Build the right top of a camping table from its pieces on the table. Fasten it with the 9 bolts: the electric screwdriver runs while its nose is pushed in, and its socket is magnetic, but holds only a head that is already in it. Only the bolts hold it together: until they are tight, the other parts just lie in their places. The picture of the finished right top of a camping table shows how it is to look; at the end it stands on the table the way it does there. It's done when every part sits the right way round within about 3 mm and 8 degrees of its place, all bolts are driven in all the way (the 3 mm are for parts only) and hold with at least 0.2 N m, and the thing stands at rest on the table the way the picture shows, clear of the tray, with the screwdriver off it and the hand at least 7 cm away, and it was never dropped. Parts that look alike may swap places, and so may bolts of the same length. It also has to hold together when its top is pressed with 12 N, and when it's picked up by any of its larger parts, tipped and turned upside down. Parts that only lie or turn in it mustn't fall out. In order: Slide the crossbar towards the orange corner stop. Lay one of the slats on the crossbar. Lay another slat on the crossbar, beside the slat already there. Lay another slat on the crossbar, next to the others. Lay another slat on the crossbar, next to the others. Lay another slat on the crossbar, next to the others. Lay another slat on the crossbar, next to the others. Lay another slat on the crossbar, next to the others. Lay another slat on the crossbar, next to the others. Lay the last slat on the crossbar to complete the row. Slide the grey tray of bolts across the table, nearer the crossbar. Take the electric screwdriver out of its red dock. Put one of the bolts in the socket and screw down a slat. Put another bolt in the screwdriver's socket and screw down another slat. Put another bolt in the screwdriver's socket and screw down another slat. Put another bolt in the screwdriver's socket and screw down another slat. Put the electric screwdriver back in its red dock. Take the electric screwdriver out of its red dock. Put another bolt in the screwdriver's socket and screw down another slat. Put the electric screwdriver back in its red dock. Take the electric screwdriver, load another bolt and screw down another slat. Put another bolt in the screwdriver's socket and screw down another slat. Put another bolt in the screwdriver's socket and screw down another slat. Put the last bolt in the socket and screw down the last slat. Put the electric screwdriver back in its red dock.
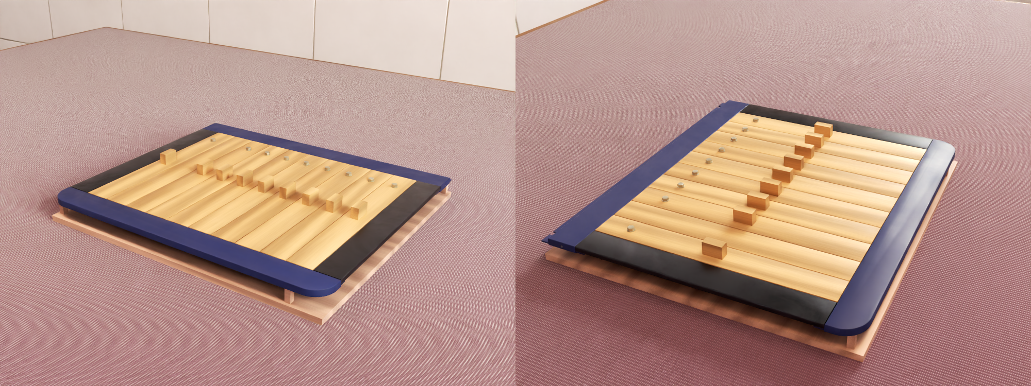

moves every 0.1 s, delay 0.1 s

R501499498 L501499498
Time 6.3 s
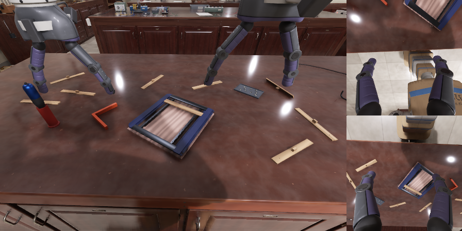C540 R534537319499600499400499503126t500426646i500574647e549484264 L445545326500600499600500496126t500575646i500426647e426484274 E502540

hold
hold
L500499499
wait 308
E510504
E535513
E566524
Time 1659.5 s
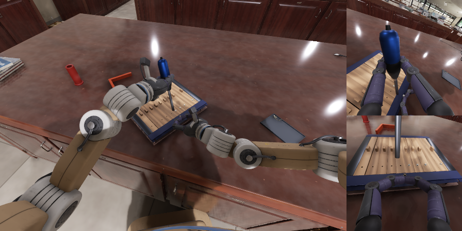C550 R506629353455543579586497551000t500495630i500505630e594592289 L497589364549530582585464462025t500495651i500453656e431600268 E492550

R489504502502504504500 L502508498499500500500t501444449i499576481
R493504501501503502500e487504501 L500506499t501444449i499577479
R495503500501502501500 L500504499t501444449i499576481
R498502500 L499502499t501444450i499577479
R499502499 L499501498t501444450i499576481
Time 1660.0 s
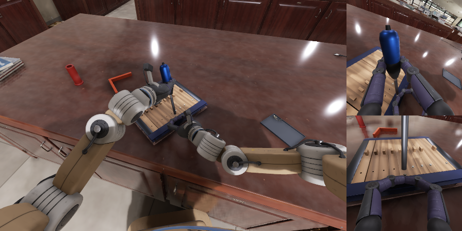C550 R502632354458540581589499547000t500495630i500505630e588595289 L498593364549531581585463462025t500495651i500453656e432601267 E492550

Lt501444450i499577479
Lt501444449i499576481
Lt501444449i499577479
Lt501444450i499576481
Lt501444450i499577479
Lt501444450i499576481
Lt501444449i499577479
Lt501444449i499576481
Lt501444449i499577479
Lt501444450i499576481
Lt501444450i499577479
Lt501444448i499576481
Lt501444449i499577479
Lt501444450i499576481
Lt501444449i499577479
Lt501444448i499576481
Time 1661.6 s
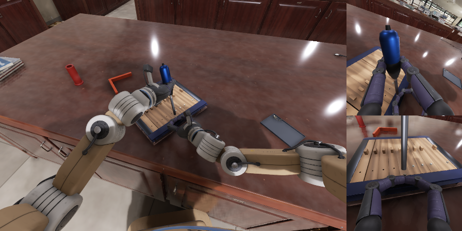C550 R502633354458540581588499547000t500495630i500505630e588595288 L498593364549531581585463462025t500495651i500453656e432601267 E492550

Lt501444449i499577479
Lt501444449i499576481
Lt501444449i499577479
Lt501444449i499576481
Lt501444449i499577479
Lt501444448i499576481
Lt501444449i499577479
Lt501444449i499576481
Lt501444448i499577479
Lt501444449i499576481
Lt501444449i499577479
Lt501444448i499576481
Lt501444449i499577479
Lt501444449i499576481
Lt501444449i499577479
Lt501444449i499576481
Lt501444448i499577479
Lt501444449i499576481
Lt501444448i499577479
Lt501444448i499576481
Lt501444449i499577479
Lt501444449i499576481
Lt501444449i499577479
Lt501444448i499576481
Lt501444449i499577479
Lt501444448i499576481
Lt501444449i499577479
Lt501444448i499576481
Lt501444449i499577479
Lt501444448i499576481
Lt501444449i499577479
Lt501444448i499576481
Lt501444449i499577479
Lt501444448i499576481
Lt501444449i499577479
Lt501444448i499576481
Lt501444449i499577479
Lt501444448i499576481
Lt501444449i499577479
Lt501444448i499576481
Lt501444449i499577479
Lt501444448i499576481
Lt501444449i499577479
Lt501444448i499576481
Lt501444449i499577479
Lt501444448i499576481
Lt501444449i499577479
Lt501444448i499576481
Lt501444449i499577479
Lt501444448i499576481
Lt501444449i499577479
Lt501444448i499576481
Lt501444449i499577479
Lt501444448i499576481
Lt501444449i499577479
Lt501444448i499576481
Lt501444449i499577479
Lt501444448i499576481
Lt501444449i499577479
Lt501444448i499576481
Lt501444449i499577479
Lt501444448i499576481
Lt501444449i499577479
Lt501444448i499576481
Lt501444449i499577479
Lt501444448i499576481
Lt501444449i499577479
Lt501444448i499576481
Lt501444449i499577479
Lt501444448i499576481
Lt501444449i499577479
Lt501444448i499576481
Lt501444449i499577479
Lt501444448i499576481
Lt501444449i499577479
Lt501444448i499576481
Lt501444449i499577479
Lt501444448i499576481
Lt501444449i499577479
Lt501444448i499576481
Lt501444449i499577479
Lt501444448i499576481
Lt501444449i499577479
Lt501444448i499576481
Lt501444449i499577479
Lt501444448i499576481
Lt501444449i499577479
Lt501444448i499576481
Lt501444449i499577479e494497505
Lt501444448i499576481e485493510
L499498499t501444449i499577479e480489513
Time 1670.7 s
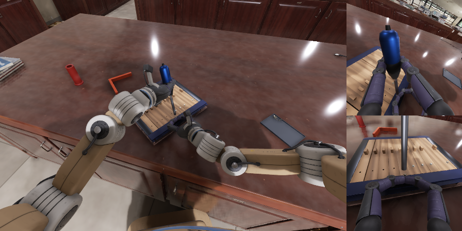C550 R502632354458540581588499547000t500495630i500505630e588595288 L498593364549531581585463462024t500494651i500454656e429600269 E492550

Lt501444448i499576481e483489511
Lt501444449i499577479
Lt501444448i499576481
Lt501444449i499577479
Lt501444448i499576481
Lt501444449i499577479
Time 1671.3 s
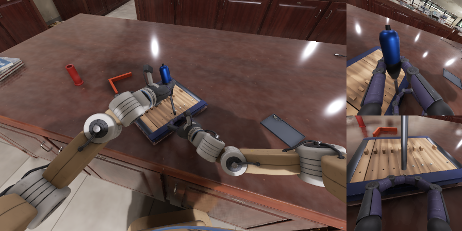C550 R502633354458540581588499547000t500495630i500505630e588595288 L498593364549531581585463462024t500494651i500454656e425597271 E492550

Lt501444448i499576481
Lt501444449i499577479
Lt501444448i499576481
Lt501444449i499577479
Lt501444448i499576481
Lt501444449i499577479
Lt501444448i499576481
Lt501444449i499577479
Lt501444448i499576481
Lt501444449i499577479
Lt501444448i499576481
Lt501444449i499577479
Lt501444448i499576481
Lt501444449i499577479
Lt501444448i499576481
Lt501444449i499577479
Lt501444448i499576481
Lt501444449i499577479
Lt501444448i499576481
Lt501444449i499577479
Lt501444448i499576481
Lt501444449i499577479
Lt501444448i499576481
Lt501444449i499577479
Lt501444448i499576481
Lt501444449i499577479
Lt501444448i499576481
Lt501444449i499577479
Lt501444448i499576481
Lt501444449i499577479
Lt501444448i499576481
Lt501444449i499577479
Lt501444448i499576481
Lt501444449i499577479
Lt501444448i499576481
Lt501444449i499577479
Lt501444448i499576481
Lt501444449i499577479
Lt501444448i499576481
Lt501444449i499577479
Lt501444448i499576481
Lt501444449i499577479
Lt501444448i499576481
Lt501444449i499577479
Lt501444448i499576481
Lt501444449i499577479
Lt501444448i499576481
Lt501444449i499577479
Lt501444448i499576481
Lt501444449i499577479
Lt501444448i499576481
Lt501444449i499577479
Lt501444448i499576481
Lt501444449i499577479
Lt501444448i499576481
Lt501444449i499577479
Lt501444448i499576481
Lt501444449i499577479
Lt501444448i499576481
Lt501444449i499577479
Lt501444448i499576481
Lt501444449i499577479
Lt501444448i499576481
Lt501444449i499577479
Lt501444448i499576481
Lt501444449i499577479
Lt501444448i499576481
Lt501444449i499577479
Lt501444448i499576481
Lt501444449i499577479
Lt501444448i499576481
Lt501444449i499577479
Lt501444448i499576481
Lt501444449i499577479
Lt501444448i499576481
Lt501444449i499577479
Lt501444448i499576481
Lt501444449i499577479
Lt501444448i499576481
Lt501444449i499577479
Lt501444448i499576481
Lt501444449i499577479
Lt501444448i499576481
Lt501444449i499577479
Lt501444448i499576481
Lt501444449i499577479
Lt502444448i499576481
Lt501444449i499577479
Lt502444448i499576481
Lt502444449i499577479
Lt502444448i499576481
Lt502444449i499577479
L500500499t502444448i499576481
L500502499t502444449i499577479
L500502499t502444448i499576481
L500502499t502444449i499577479
L500501500t502444448i499576481
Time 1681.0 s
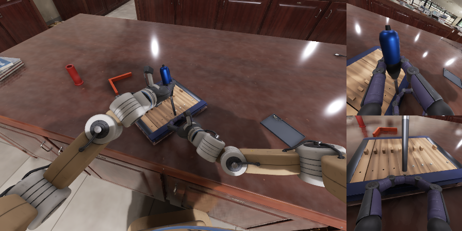C550 R502633354458540581588499547000t500495630i500505630e588595288 L498595364549531581585463462024t500494651i500454656e425598271 E492550

L500500499t502444449i499577479
Lt502444448i499576481
Lt502444449i499577479
L499498499t502444448i499576481
Lt502444449i499577479
Lt502444448i499576481
Lt502444449i499577479
Lt502444448i499576481
Lt502444449i499577479
Lt502444448i499576481
Lt502444449i499577479
Lt502444448i499576481
Lt502444449i499577479
Lt502444448i499576481
Lt502444449i499577479
Lt502444448i499576481
Lt502444449i499577479
Lt502444448i499576481
Lt502444449i499577479
Lt502444448i499576480
Lt502444449i499577479
Lt502444448i499576480
Lt502444449i499577479
Lt502444448i499576480
Lt502444449i499577479
Lt502444448i499576480
Lt502444449i499577479
Lt502444448i499576480
Lt502444449i499577479
Lt502444448i499576480
Lt502444449i499577479
Lt502444448i499576480
Lt502444449i499577479
Lt502444448i499576480
Lt502444449i499577479
Lt502444448i499576480
Lt502444449i499577479
Lt502444448i499576480
Lt502444449i499577479
Lt502444448i499576480
Lt502444449i499577479
Lt502444448i499576480
Lt502444449i499577479
Lt502444448i499576480
Lt502444449i499577479
Lt502444448i499576480
Lt502444449i499577479
Lt502444448i499576480
Lt502444449i499577479
Lt502444448i499576480
Lt502444449i499577479
Lt502444448i499576480
Lt502444449i499577479
Lt502444448i499576480
Lt502444449i499577479
Lt502444448i499576480
Lt502444449i499577479
Lt502444448i498576480
Lt502444449i499577479
Lt502444448i498576480
Lt502444449i499577479
Lt502444448i498576480
Lt502444449i499577479
Lt502444448i498576480
L500499498t502444449i499577479
L501500497t502444448i498576480
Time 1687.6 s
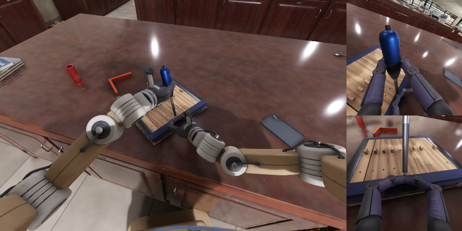C550 R502633354458540581588499547000t500495630i500505630e588595288 L498595364549531581585463462024t500494651i500454656e425598271 E492550

L501501497t502444449i499577479
L500500498t502444448i498576480
L500500499t502444449i498577479
L500500498t502444448i498576480
L500500497t502444449i498577479
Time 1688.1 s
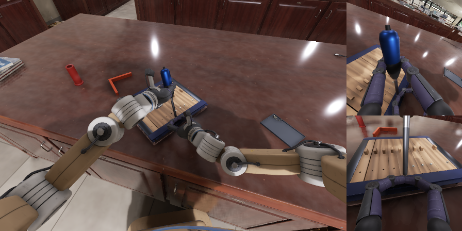C550 R502633354458540581588499547000t500495630i500505630e588595288 L499597364549531581585463462024t500494651i500454656e425598270 E492550

L500501497t502444448i498576480
L501503497t502444449i498577479
R500498499 L501504497t502444448i498576480
L501504497t502444449i498577479
R499498499 L501504497t502444448i498576480
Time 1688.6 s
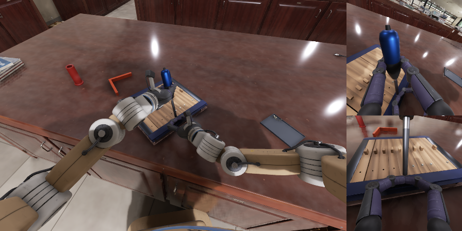C550 R503633354458540581588499547000t500496630i500505630e588595288 L499597363549530582585464462024t500494651i500454656e425599270 E492550

Lt502444449i498577479
L500503497t502444448i498576480
Lt502444449i498577479
Lt502444448i498576480
Rt500503498i500495498 L499500499t502444449i498577479
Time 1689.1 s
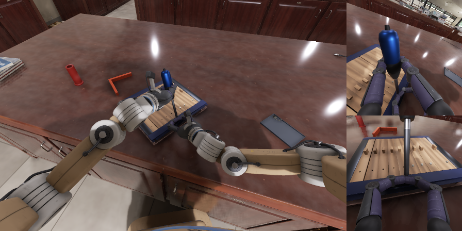C550 R503633354458540581589499547000t500496630i500505630e588595288 L499598363549530582585464462024t500494651i500454656e425599270 E492550

Ri500494497 L498497499t502444448i498576480
Rt500504497 L499498499t502444449i498577479
Ri500493496 Lt502444448i498576480
Rt500505497i500492496 Lt502444449i498577479
Rt500506496i500491495 Lt502444448i498576480
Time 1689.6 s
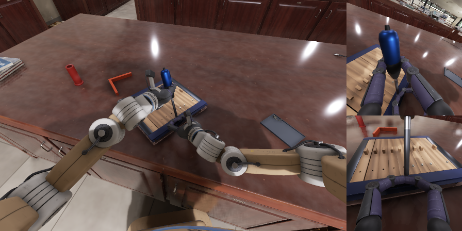C550 R502633354458540581588499547000t500496630i500505630e588595288 L499597363549530582585463462024t500494651i500454656e425599270 E492550

Rt500504497i500493496 Lt502444449i498577479
Rt500502498i500496498 Lt502444448i498576480
Lt502444449i498577479
Rt500503498 Lt502444448i498576480
Ri500495497 Lt502444449i498577479
Rt500504498i500494497 Lt502444448i498576480
Rt500505497i500493496 L499499498t502444449i498577479
Rt500504498i500494497 L499498499t502444448i498576480
Rt500503498i500496498 L498496500t502444449i498577479
L498493501t502444448i498576480e498496505
R500498499500500500500i500495498 L498490501t502444449i498577479
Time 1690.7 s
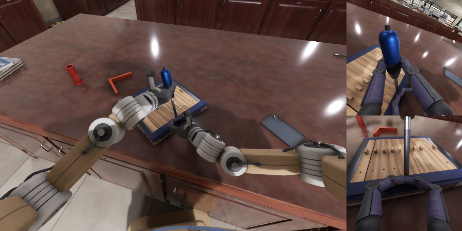C550 R502633354457540581588499547000t500496630i500505630e588595288 L499597364549531581585464462024t500494651i500454656e425598270 E492550

R500500499t500504498i500494497 L498490501t502444448i498576480
Rt500504497i500493496 L498492501t502444449i498577479
Rt500505497i500492496 L499494500t502444448i498576480
Ri500492495 L499498498t502444449i498577479
Rt500506496i500491494 Lt502444448i498576480
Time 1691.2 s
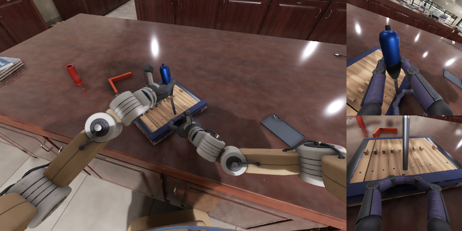C550 R502633354457540581588499547000t500496630i500505630e588595288 L498594365549531581585463462020t500493651i500456657e425597272 E492550

Ri500490494 Lt502445449i498574479
Rt500507496 L500498499t502446450i498574480
Rt500507495i500489493 Lt502446450i498574479
Lt502445449i498573480
Rt500507495i500488493 Lt502446450i498573480
Rt500508495i500488492 Lt502445449i498573480
Ri500487492 Lt502446450i498573480
Rt500508494 Lt502445449i498573480
Lt502446450i498573480
Lt502445449i498573480
Ri500486491 Lt502446450i498573480
Rt500509493i500486490 Lt502445449i498573480
Ri500485490 Lt502446451i498573480
Lt502445449i498573480
Rt500510493i500484489 Lt502446451i498573480
Lt502445449i498573480
Lt502446451i498573480
Lt502445450i498573480
Lt502446451i498573480
Rt500510492i500483488 Lt502445450i498573480
Rt500511492 Lt502446451i498573480
Rt500512491i500482486 Lt502445450i498573480
Lt502446451i498573480
Rt500511492i500483488 Lt502446450i498573480
Lt502446451i498573480
Lt502446450i498573480
Lt502446452i498573480
Lt502446450i498573480
Lt502446452i498573480
Lt502446450i498573480
Lt502446452i498573480
Lt502446451i498573480
Lt502446452i498573480
Lt502446451i498573480
Lt502446452i498573480
Lt502446451i498573480
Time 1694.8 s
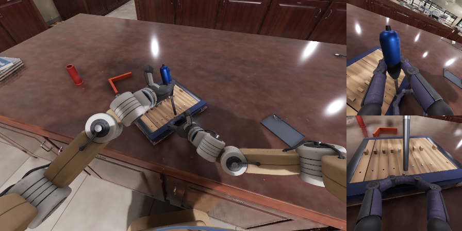C550 R502633354457540581588499547000t500497630i500505630e588595288 L498594364549531581585463462020t500493651i500456657e425597272 E492550

Lt502446452i498573480
Lt502446451i498573480
Rt500510492 Lt502447452i498572480
Lt502446451i498572480
Lt502447453i498572480
Rt500511492i500482487 L499496499t502446451i498572480
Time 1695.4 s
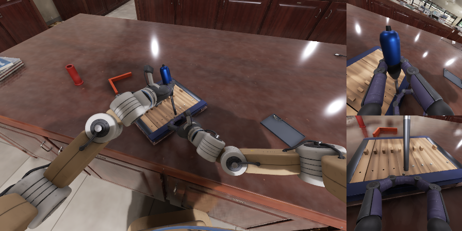C550 R502633354457540581588499547000t500497629i500504630e588595288 L498594364549531581585463462019t500493651i500458657e425597272 E492550

R500498499t500510492i500483488 L498494500t502447453i498572480
R499497499t500503496i500492494 L498491501t502446451i498572480
Rt500493500i500504499 L498489502t502447453i498572480
R500497499t500488501i500511501 L497486503t502446452i498572480
R500497498t500490502 L496485503t502447453i498572480
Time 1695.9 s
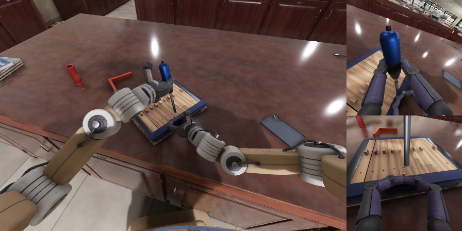C550 R502632354457540581588499547000t500493629i500506629e588595288 L498591366549531581585463462019t500493651i500458657e425596273 E492550

R500496497t500494501 L496487502t502446452i498572480
R501495496 L497489502t502447453i498572480
R503493493 L498492501t502446452i498572480
R504492491 L499494500t502447453i498572480
R505493490 Lt502446452i498572480
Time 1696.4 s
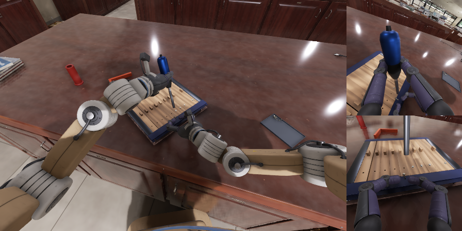C550 R503630352457540581588499547014t500484630i500515631e589594288 L496586367549531581585463462019t500493651i500458657e426594275 E492550

R504494491 Lt502447453i498572480
R502496493 Lt502446452i498572480
R501497496 L499498499t502447453i498572480
Lt502446452i498572480
Lt502447453i498573479
R500499498 Lt502446452i498572480
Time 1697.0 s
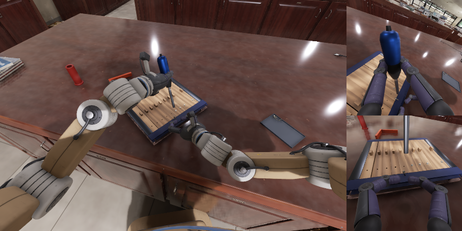C550 R505628350457540581588499547014t500484630i500515631e592595287 L496586367549531581585463462019t500493651i500458657e426594275 E492550

Lt502447454i498572480
Lt502446452i498572480
Lt502447454i498572480
Lt502446452i498572480
Lt502447454i498573479
Lt502446452i498572480
Lt502447454i498572480
Lt502446452i498573479
Lt502447454i498572480
Lt502446452i498572480
Lt502447454i498573479
Lt502446453i498572480
Lt502447454i498572480
Lt502446453i498573479
Lt502447454i498571480
Lt502446452i498572480
Lt502447454i498573479
Lt502446452i498571480
Lt502447454i498573479
Lt502446452i498572480
Lt502447454i498573479
Lt502446452i498572480
Lt502447454i498573479
Lt502446452i498572480
Lt502447454i498573479
Lt502446452i498572480
Lt502447454i498573479
Lt502446452i498572480
Lt502447454i498573479
Lt502446452i498572480
Lt502447454i498573479
Lt502446452i498572480
Lt502447454i498573479
Lt502446452i498572480
Lt502447454i498573479
Lt502446452i498572480
Lt502447454i498573479
Lt502446452i498572480
Lt502447454i498573479
Lt502446452i498572480
Lt502447454i498573479
Lt502446452i498572480
Lt502447454i498573479
Lt502446452i498572480
Lt502447454i498573479
Lt502446452i498572480
Lt502447454i498573479
Lt502446452i498572480
Lt502447453i498573479
Lt502446452i498572480
Lt502447453i498573479
Lt502446452i498572480
Lt502447454i498573479
Lt502446452i498572480
Lt502447454i498573479
Lt502446452i498572480
Lt502447454i498573479
Lt502446452i498572480
Lt502447454i498573479
Lt502446452i498572480
Lt502447454i498573479
Lt502446452i498572480
Lt502447454i498573479
Lt502446452i498572480
Lt502447454i498573479
Lt502446452i498572480
Lt502447454i498573479
Lt502446452i498572480
Lt502447454i498573479
Lt502446452i498572480
Lt502447454i498573479
Lt502446452i498572480
Lt502447454i498573479
Lt502446452i498572480
Lt502447454i498573479
Lt502446452i498572480
Lt502447454i498573479
Lt502446452i498572480
Lt502447454i498573479
Lt502446453i498572480
Lt502447454i498573479
Lt502446453i498571480
Lt502447454i498572479
Lt502446453i498572480
Lt502447454i498572480
Lt502446452i498572479
Lt502447454i498571480
Lt502446453i498572479
Lt502447454i498571480
Lt502446452i498572480
Lt502447454i498572479
Lt502446452i498573479
Lt502447454i498572480
Lt502446452i498572479
Lt502447454i498571480
R500498499 Lt502446452i498572479
R500496499 L500496498t502447454i498571480
R500493498 L500493498t502446453i498572480
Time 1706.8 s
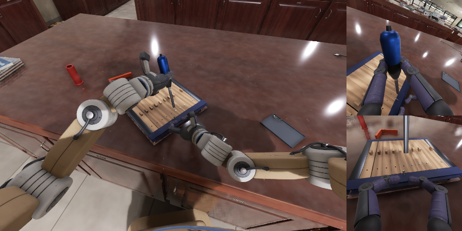C550 R505628350457540581588499547014t500484630i500515631e592595287 L496586367549531581585463462019t500493651i500458657e426594275 E492550

R500489495501499499500 L499488499t502447454i498572479
R500485492503497497500 L498485500t502446452i498572479
R496482491506493492500e504491508 L494482502501499501500t502447454i498571480e508497503
R492480491510488487500 L490481504501498502500t502446452i498572479
R486482493516482481500 L484484507501497502500t502447454i498571480
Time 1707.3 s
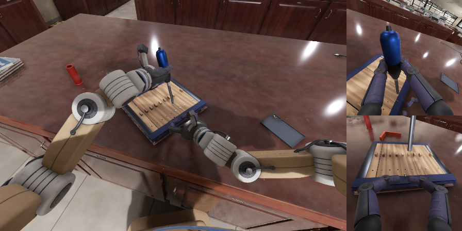C550 R504622347455538580584489553014t500484630i500515631e593593288 L495580368548531582586464463019t500493651i500458657e428593276 E492550

R481486494521478475500 L478486510502496502500t502446452i498572480
R477489494525474470500e498479520 L471490514503494503500t502447454i498572479
R476491494526472469500 L468491516504493504500t502446452i498571480
R478493495526473470500 L466492517504493504500t502447454i498571480
R480495494526473471500 L465491517504493504500t502446452i498572480e484491506
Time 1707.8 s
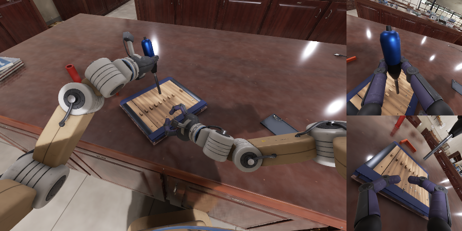C550 R494616344439533572538433564014t500484630i500515631e593584296 L482575375539529587591470470019t500493651i500458657e425590278 E492550

R482497492527473472500 L466491516503493504500t502447454i498572479
R484498492528472471500e494473518 L467492516503494504500t502446452i498571480
R486500491530471471500 L467492516504493504500t502447454i498571480
R488501491531471471500 L466492517504493504500t502446452i498571480
R491503491531471472500e491471515 L468492516503493504500t502447454i498572479
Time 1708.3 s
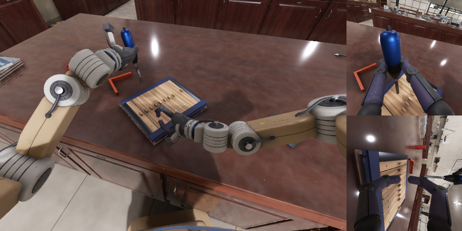C550 R485616341425537555470407522014t500484630i500515631e591572305 L464571385526526593595478479019t500493651i500458657e417587280 E492550

R494503492531470472500 L467492516503493504500t502446452i498571480
R497503492531470473500 L467493516504493504500t502447454i498571480e488488505
R499503492532469473500 L465492516504493505500t502446452i498572479
R502503493532469474500 L465492516503493505500t502447454i498571480
R504502494530469475500e493474506 L467492516503493504500t502446452i498571480
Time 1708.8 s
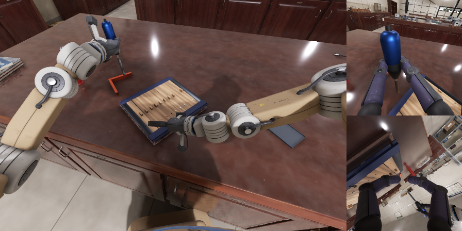C550 R483619336421550536439447441014t500484630i500515631e586554312 L445568395512522597599487491019t500493651i500458657e411581283 E492550

R508500495530467476500 L468492517504493504500t502447454i498572479
R512499496529467476500e498475503 L469492516504494504500t502446452i498571480
R515498497529466477500 L470492515503494504500t502447454i498571480
R518497498529464477500e500477501 L470492515503493504500t502446452i498572479
R521497500527464478500 L475493513503494503500t502447454i498571480e501486508
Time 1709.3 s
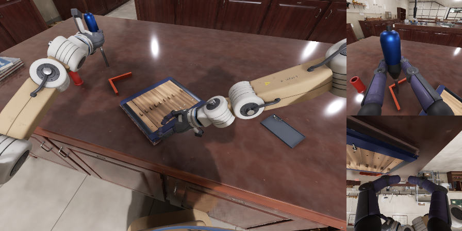C550 R490619335429568521481511402014t500484630i500515631e585541313 L428565405499516599600494502019t500493651i500458657e409574286 E492550

R525497501525464478500e499478499 L480495510502496503500t502446452i498571480
R528495502525462478500e500480498 L486493505502497502500t502447454i498571480
R531499502523461478500 L491498502t502446452i498571480
R532497504520462480500e496480498 L496496501501499501500t502447454i498571480
R533497505518462481500e497484498 Lt502446452i498571480
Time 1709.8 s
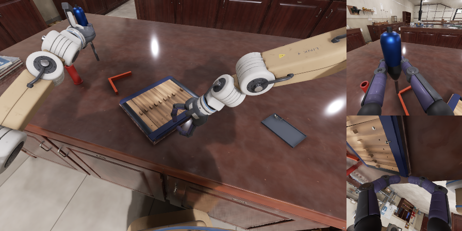C550 R503618336446583513547542423014t500484630i500515631e586530312 L421563409494513599600497506018t500493651i500459657e408571287 E492550

R538497505516461480500e499487498 L501498498t502447454i498571480
R543497505515458479500e498488498 Lt502446452i498570480
R546497506513457479500e498491499 Lt502446454i498570480
R546497506510457480500e496492499 Lt502446452i498570480
R547498506507458481500e494494500 Lt502446454i498570480
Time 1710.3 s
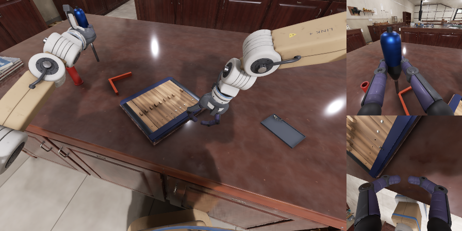C550 R525618339472596506595529489014t500484630i500515631e587525310 L421564409494513599600497507018t500493651i500459657e409571287 E492550

R546499505505460482500e494498501 Lt502446452i498570480
R540498503503466485500e494499501 Lt502446454i498571479
R533499501501472487500e495501502 Lt502446452i498571479
R523499500500481491500 Lt502446454i498570480
R515499500500488494500 Lt502446452i498570479
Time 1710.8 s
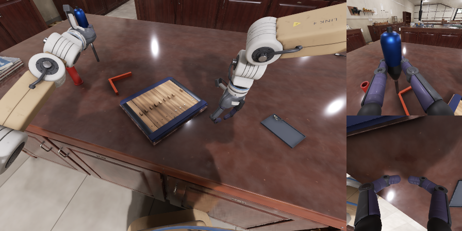C550 R547618341497600501586502551014t500484630i500515631e586522310 L421564409494513599600497507017t500493651i500460657e409571287 E492550

R507499499500494497500 Lt502446454i498570480
Lt502446452i498570479
Lt502446453i498570479
Lt502446452i498570479
Lt502446453i498570479
Lt502446452i498570479
Lt502446453i498570479 B500501500
Lt502446452i498570479 B503507500
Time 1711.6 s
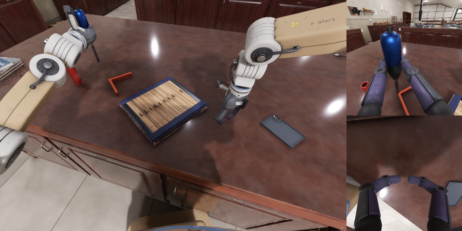C550 R549618341499600501583500555014t500484630i500515631e586522310 L421564409494513599600497507017t500493651i500460657e409571287 E492550

Lt502446453i498570479 B509519500
Lt502446452i498570479 B515532500
Lt502446453i498570479 B519542500
Lt502446452i498570479 B523551500
L501496498500500500500t502446453i498570479 B525556499
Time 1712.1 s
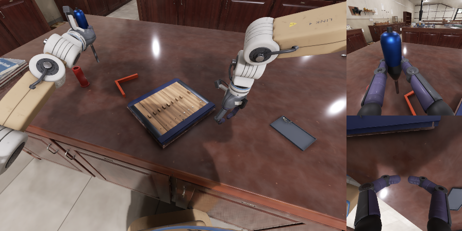C550 R548618342499600501583500555014t500484630i500515631e584522310 L420565409494513599600497507017t500493651i500460657e408571288 E492550

L500497498t502446452i498570479 B525556499
Lt502446453i498570479 B524553500
Lt502446452i498570479 B521546500
Lt502446453i498570479 B516535500
R503499498 Lt502446452i498570479 B510522500
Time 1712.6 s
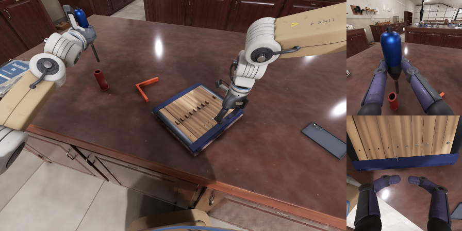C550 R549618341500600501583500555014t500484630i500515631e587522309 L422565409494514599600497507017t500493651i500460657e410571287 E492550

Lt502446453i498570479
Lt502446452i498570479
Lt502446453i498570479
Lt502446452i498570479
Lt502446453i498570479
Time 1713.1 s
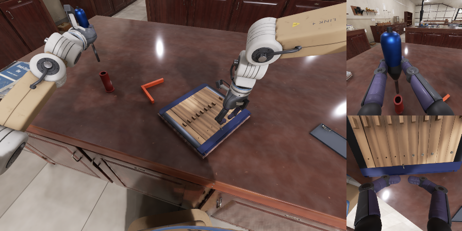C550 R549618341499600501583500555014t500484630i500515631e585522310 L421564409494513599600497507017t500493651i500460657e408571288 E492550

Lt502446452i498570479
Lt502446453i498570479
Lt502446452i498570479
L500498498t502446453i498570479
Lt502446452i498570479
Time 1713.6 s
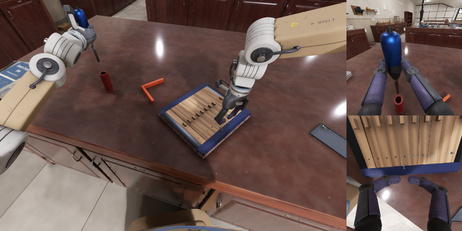C550 R549618341499600501583500555014t500484630i500515631e586522310 L421564409494513599600497507017t500493651i500460657e409571287 E492550

Lt502446453i498570479
Lt502446452i498570479
Lt502446453i498570479
Lt502446452i498570479
Lt502446453i498570479
Lt502446452i498570479
Lt502446453i498570479
Lt502446452i498570479
Lt502446454i498570479
L500498498t502446452i498570479
L500500498t502446454i498570479
L499504498t502446452i498570479
L498509498t502446453i498570479
L498512499t502446452i498570479
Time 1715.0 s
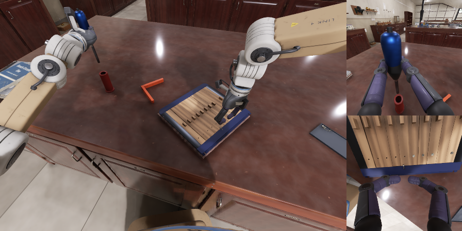C550 R549618341499600501583500555014t500484630i500515631e586522310 L421567409494513599600497507017t500493651i500460657e409572287 E492550

L498513499t502446453i498570479
L499511499499500500500t502446452i498570479
L499507498t502446453i498570479
L499503498t502446452i498570479
Lt502446453i498570479
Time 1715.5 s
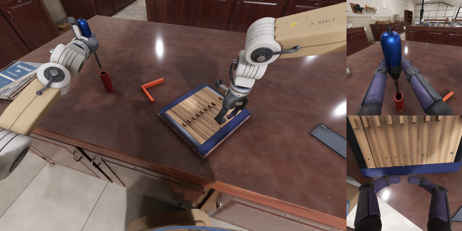C550 R549618341499600501583500555014t500484630i500515631e586522310 L420573409494514599600497507017t500493651i500460657e410574286 E492550

L499499498t502446452i498570479
L500498498t502446453i498570479
Lt502446452i498570479
Lt502446453i498570479
Lt502446452i498570479
Lt502446453i498570479
Lt502446452i498570479
Lt502446453i498570479
Lt502446452i498570479
Lt502446453i498570479
Lt502446452i498570479
Lt502446454i498570479
Lt502446452i498570479
L500499498t502446454i498570479
L500502498499500499500t502446452i498570479
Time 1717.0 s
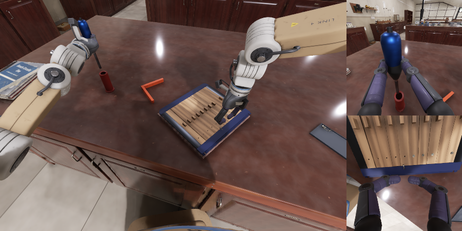C550 R549618341499600501583500555014t500484630i500515631e586522310 L420573410494514599600497507017t500494651i500460657e410574286 E492550

L501507499t502446453i498570479
L501511500498500499500t502446452i498570479
L501515499t502446453i498570479
L501518498t502446452i498570479
L500523497t502446453i498570479
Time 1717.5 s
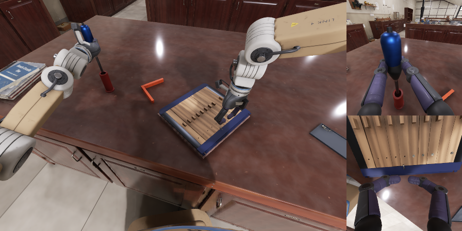C550 R549618341499600501583500555014t500484630i500515631e586522310 L420578410494517598600495507017t500493651i500460657e411575286 E492550

L500527498t502446452i498570479
L500529498t502446453i498570479
L501529498t502446452i498570479
L500526497t502446453i498570479
L500520497t502446452i498570479
